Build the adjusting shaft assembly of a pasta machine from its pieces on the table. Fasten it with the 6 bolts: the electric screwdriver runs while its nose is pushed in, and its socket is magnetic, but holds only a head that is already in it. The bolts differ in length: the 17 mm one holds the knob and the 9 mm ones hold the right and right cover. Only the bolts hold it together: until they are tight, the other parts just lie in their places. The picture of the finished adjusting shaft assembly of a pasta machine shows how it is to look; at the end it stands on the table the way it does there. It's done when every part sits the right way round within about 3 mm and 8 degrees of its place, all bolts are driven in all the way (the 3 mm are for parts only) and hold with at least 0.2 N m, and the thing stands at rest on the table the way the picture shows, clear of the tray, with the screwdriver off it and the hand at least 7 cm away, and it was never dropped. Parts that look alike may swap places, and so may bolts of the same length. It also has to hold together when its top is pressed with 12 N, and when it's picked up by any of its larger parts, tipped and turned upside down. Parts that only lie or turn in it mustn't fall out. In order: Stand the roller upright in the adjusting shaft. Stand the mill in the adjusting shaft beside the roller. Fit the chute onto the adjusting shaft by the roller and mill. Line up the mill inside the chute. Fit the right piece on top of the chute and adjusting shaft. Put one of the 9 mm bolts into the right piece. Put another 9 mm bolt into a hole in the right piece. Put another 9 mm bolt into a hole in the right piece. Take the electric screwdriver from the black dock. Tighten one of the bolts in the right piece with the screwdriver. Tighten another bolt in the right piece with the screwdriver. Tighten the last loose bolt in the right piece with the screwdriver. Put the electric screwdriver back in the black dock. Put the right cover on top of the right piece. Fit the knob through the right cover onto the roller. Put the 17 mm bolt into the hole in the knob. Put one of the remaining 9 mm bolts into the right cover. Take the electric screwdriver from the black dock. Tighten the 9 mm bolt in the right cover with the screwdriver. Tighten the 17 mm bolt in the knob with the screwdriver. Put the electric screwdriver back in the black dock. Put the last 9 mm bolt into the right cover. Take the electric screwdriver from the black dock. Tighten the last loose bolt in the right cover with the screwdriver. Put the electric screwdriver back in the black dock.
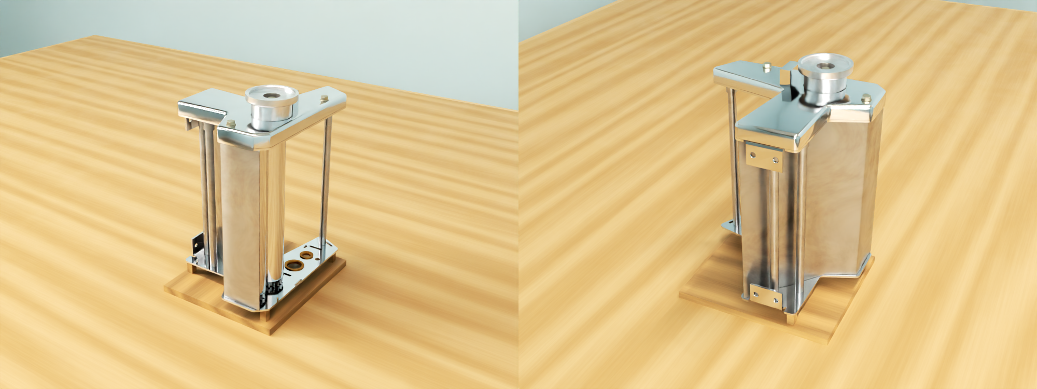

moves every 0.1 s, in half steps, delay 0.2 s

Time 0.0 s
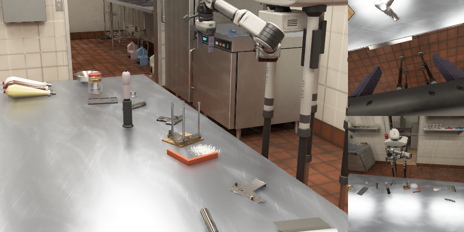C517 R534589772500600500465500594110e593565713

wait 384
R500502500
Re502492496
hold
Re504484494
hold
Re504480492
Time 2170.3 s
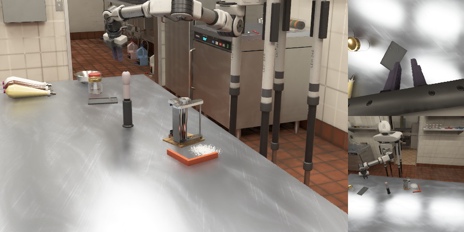C517 R431606810506595530582513444022e505538746

R464576549480480499503
R473592535482480501500
R481598527484482503500
R483602523486484504500
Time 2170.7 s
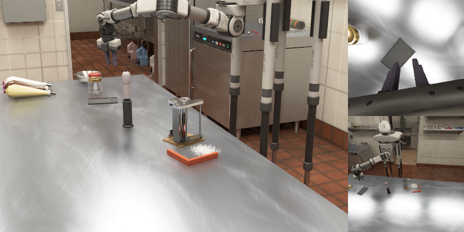C517 R422617824506599516590501456027e490540764

R483600523486484504500
R485596521488486504500
R485588521490488504500
R490572514494492504500
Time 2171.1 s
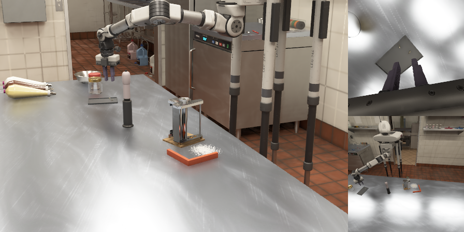C517 R417638829503600505595499468025e482548774

R496552506
R498528500
R500510500500500502500
hold
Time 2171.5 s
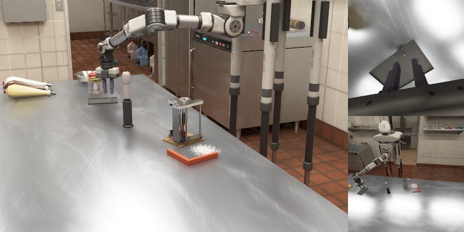C517 R415654832501600501597499474025e478557781

hold
hold
hold
hold
hold
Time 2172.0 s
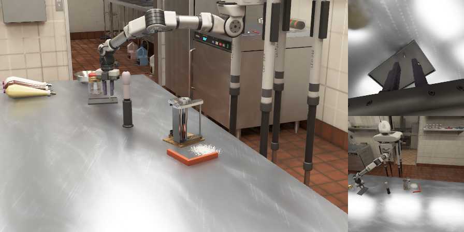C517 R415656832500600501597500474025e478557781

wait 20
R500500500500500500493
R500508502
R500518504500500500486
R500522506
R500520504
R500512502
hold
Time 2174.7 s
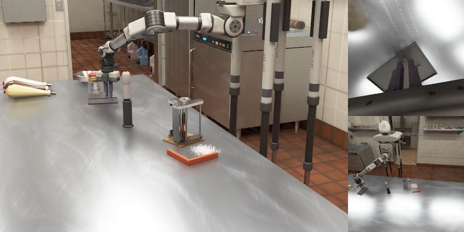C517 R415658833500600501597500474011e478559782

R500500500
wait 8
R500502500
R500506500498498500500
R500508500
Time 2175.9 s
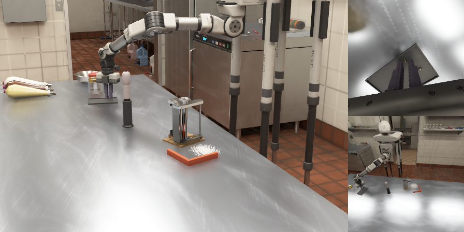C517 R415660833500600501597500474011e478560783

R498508500
R498508498
R500508498
R500500500
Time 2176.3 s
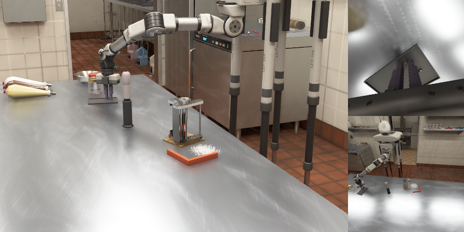C517 R415661833500600500597500475011e477561783

hold
hold
hold
hold
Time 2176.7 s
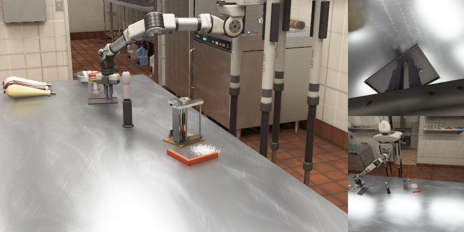C517 R415661833500600500597500475011e477561783

hold
hold
hold
hold
hold
R500502500
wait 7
R500502500500500500489
hold
hold
hold
hold
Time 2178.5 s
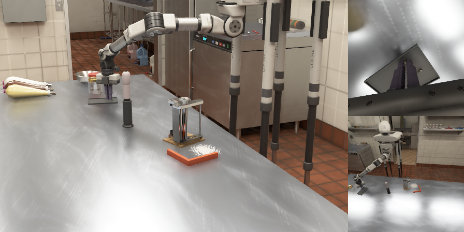C517 R415661833500600500597500475006e477561783

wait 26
R500492498
R502474498500502500500
R504448494502504498500
R510426490504506496500
R515410483508510494500
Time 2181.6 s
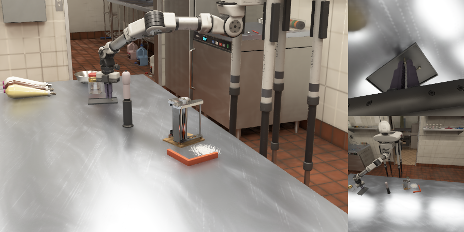C517 R415658833500600500597500474006e478559782

R517400479508512492500
R517396475510514492500
R519394475512516494500
R523396471514516496500
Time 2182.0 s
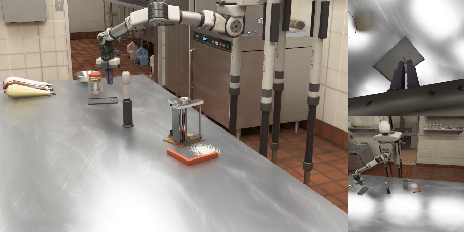C517 R418638829504600505594497467006e482549775

R529400465516518495500
R538416453518520497500
R548436438520520499500
R554458426520520501500
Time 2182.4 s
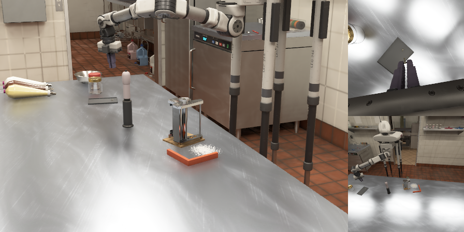C517 R424616822508599515589499455006e490539764

R557480420522520503500
R559494418524520507500
R561500416524522511500
R561500416523522515500
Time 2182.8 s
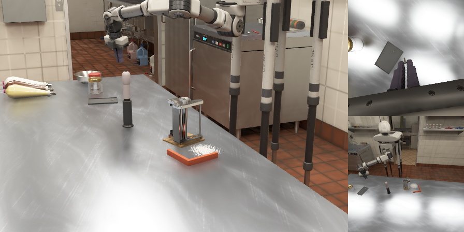C517 R436608807509595528581510443006e505537746

R559500418523520517500
R559498418523520521500
R559496416523520525500
R557496414521520529500
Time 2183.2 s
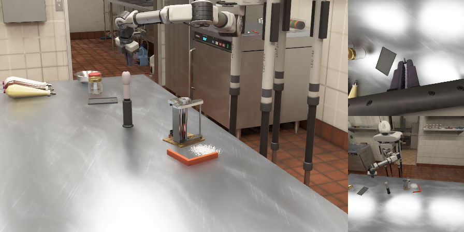C517 R449608789503590543569530434006e527544729

R557498414519520533500
R555498414517518537500
R555494414513516540500
R555494414509514542500
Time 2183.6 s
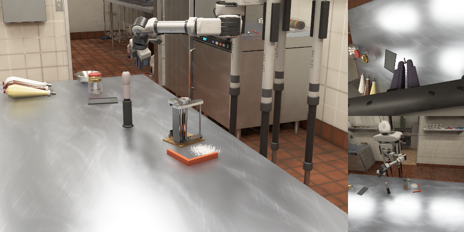C517 R462607770489582557549554432006e553556719

R557498414508514546500
R557500412504512548500
R555498410500510548500
R553496410496508548500
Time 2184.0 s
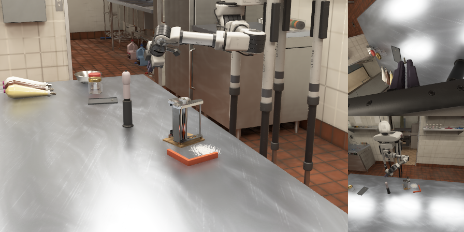C517 R474606751470571564521570432006e578572719

R551496412492506548500
R551498412488504548500
R553498410486504549500
R553496408484502547500
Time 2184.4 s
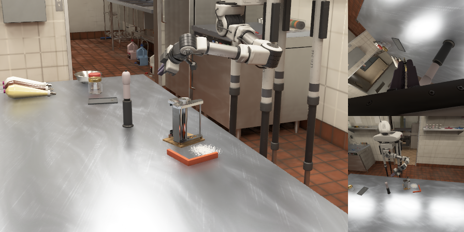C517 R485605732450559563491569429006e596587726

R551496410481500545500
R553496412477498543500
R555498410475496541500
R557498406475494539500
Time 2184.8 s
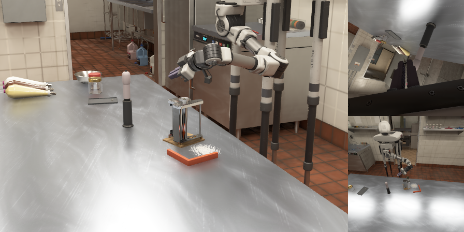C517 R497605712432546557469552421006e604599734

R557498406475494537500
R559498406475494533500
R557500408475492529500
R551510414475492525500
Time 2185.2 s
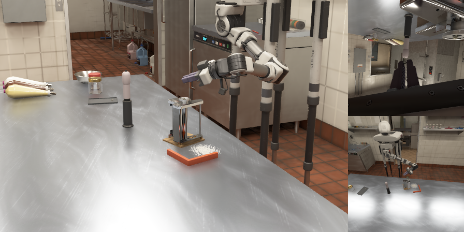C517 R510604692418534546461526412006e606605738

R544526427477494521500
R530536445484494515500
R515538469490496508500
R504530490
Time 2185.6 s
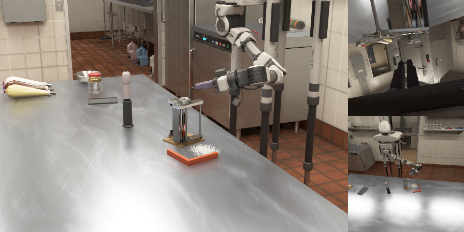C517 R521608675411526537463504407006e603606738

hold
R500504500500500500500
R500500500
hold
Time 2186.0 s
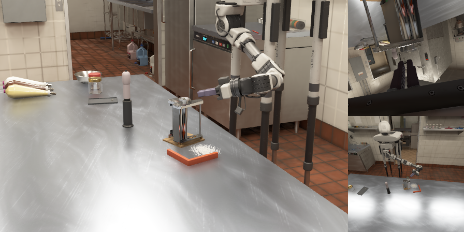C517 R522612672410524535464500407006e601608738

hold
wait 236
R498502504
R496504514
R493508526
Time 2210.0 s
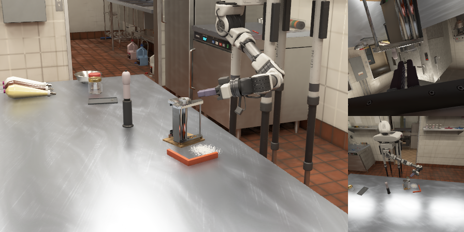C517 R522612672410524535464500407006e601608738

R491508532
R493510532
R497516524
R501520516
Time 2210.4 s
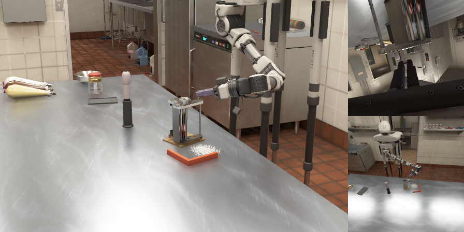C517 R520614679410524535464500407006e604613742

hold
R500504502
hold
hold
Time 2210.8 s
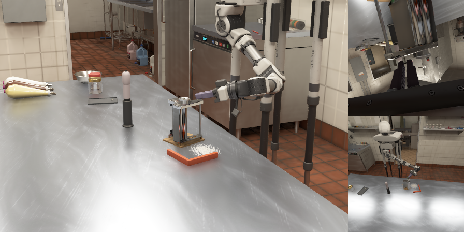C517 R520617681410524535464500407006e604615744

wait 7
R500502500
R500504500
R500506500
hold
R500504500
R500506500
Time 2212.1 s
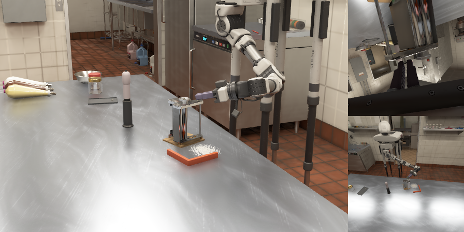C517 R520618681410524535464500407006e604615744

R500500500
hold
hold
hold
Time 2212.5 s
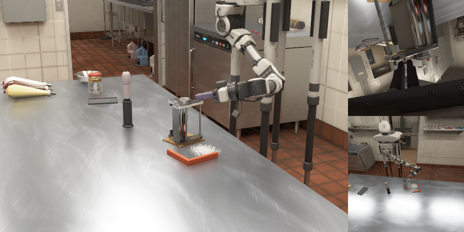C517 R520618681409524535464500407006e604616744

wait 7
R500502502
hold
hold
hold
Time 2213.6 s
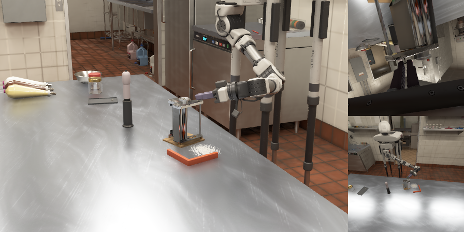C517 R520618681410524535464500407006e604616744

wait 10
R500500500
R498498500
R496498498
R494498496
R496500496
R498504498
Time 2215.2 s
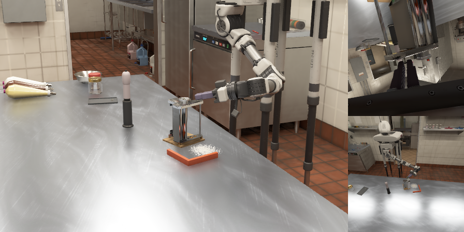C517 R520618681410524535464500407006e604615744

hold
R500504500
hold
hold
hold
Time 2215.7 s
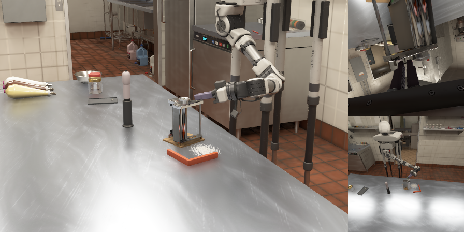C517 R519618680410524535464500407006e604615744

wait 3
R500502500
R500500500
R500498502
hold
R500500500
R500502498
R500504498
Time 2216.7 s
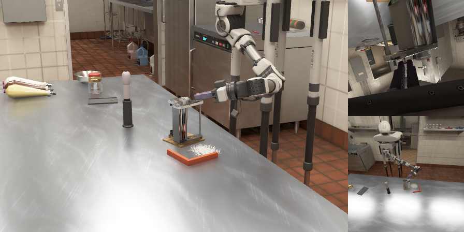C517 R519618681410524535464500407006e604615744

hold
R500504500500500498500
hold
hold
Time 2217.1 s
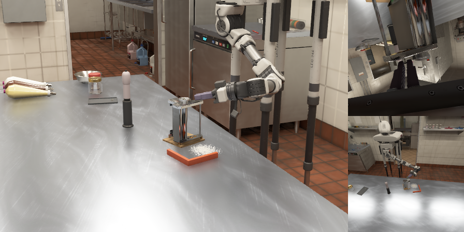C517 R519618680410524535464500407006e604615744

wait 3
R500502500
R500500500
R502498500
hold
hold
R500502500
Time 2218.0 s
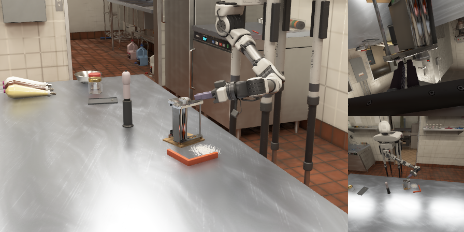C517 R519618680410525535464500407006e604615744

R500504500
hold
hold
hold
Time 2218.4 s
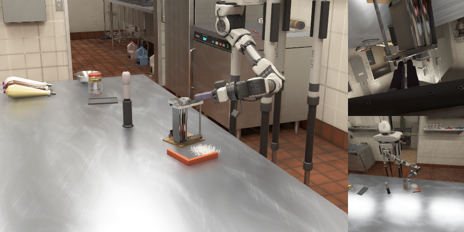C517 R520618680410525535464500407006e604615744

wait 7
R500502500
R500504500
R500506500
R500506500
R500506500
hold
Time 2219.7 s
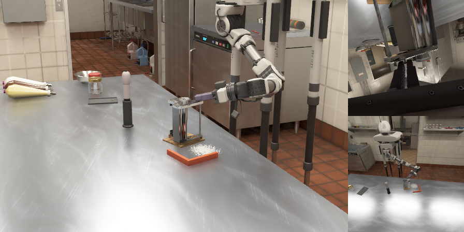C517 R520619680410525535464500407006e604615744

hold
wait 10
R500502500500500500515
R500502500500500500504
hold
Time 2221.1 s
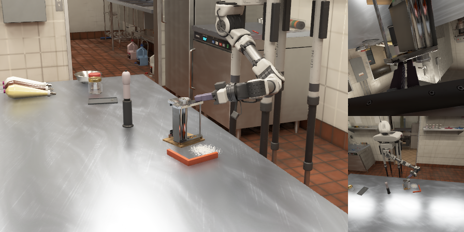C517 R519619680410524535464500407006e603616744

hold
hold
R500502500
hold
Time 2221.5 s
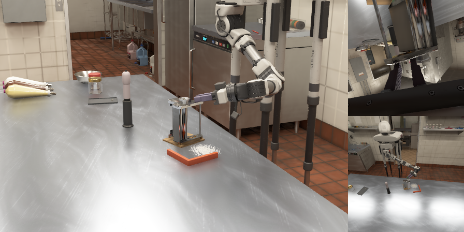C517 R520619680410524535464500407017e603616744

hold
hold
hold
hold
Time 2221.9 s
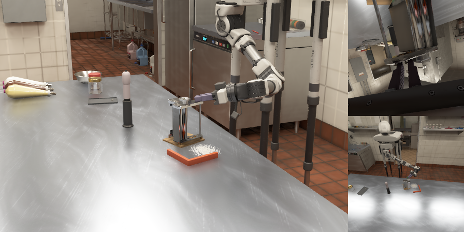C517 R520619680410524535464500407010e603616744

hold
hold
hold
hold
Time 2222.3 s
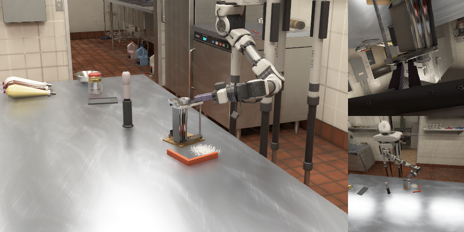C517 R520619680410524535464500407010e603616744

hold
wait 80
R500500500
R504488498498500498500
R508470498496502498505
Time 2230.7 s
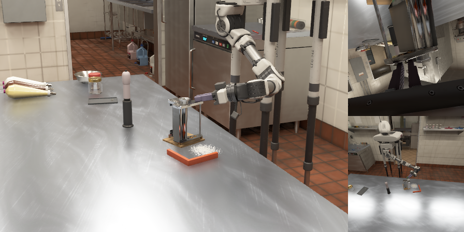C517 R520619680410524535464500407010e603616744

R504444502492508494500
R492426510486514490506
R481414519478520487500
R473414525471524485505
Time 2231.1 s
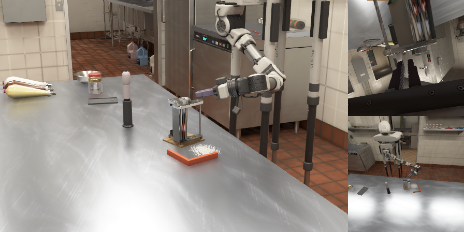C517 R520613680411527537461498408010e605612742

R459422533467526483500
R445436542465530481505
R434460548463532479500
R426482554461534477506
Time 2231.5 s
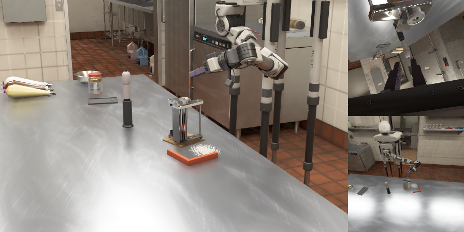C517 R514595686422545544445486417021e604598734

R422498555459534477500
R420506555457536477506
R420508553457536475500
R420506549459534475505e427430470
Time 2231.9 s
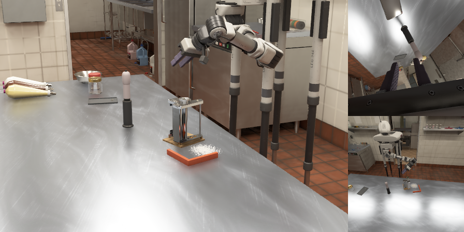C517 R499590697443569544424476440032e595585725

R419504547459534477500
R420504549459534477505
R420504549459534477500
R420504549461532479504
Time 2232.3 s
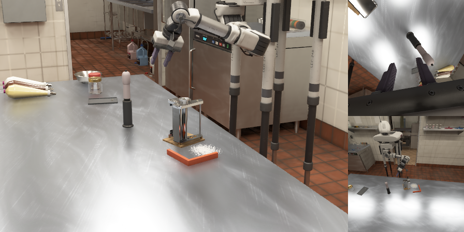C517 R481591708468590531407477470043e579571719

R420506549465530481500
R422506549469526483503
R427512546473522485500
R437518542478518489500
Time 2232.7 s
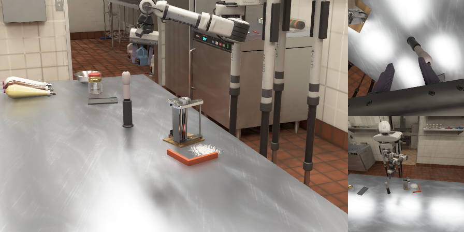C517 R464592718488599509401488499052e558559718

R455524528484514493500
R474526515490508496500
R490518506496504498500
R496506502
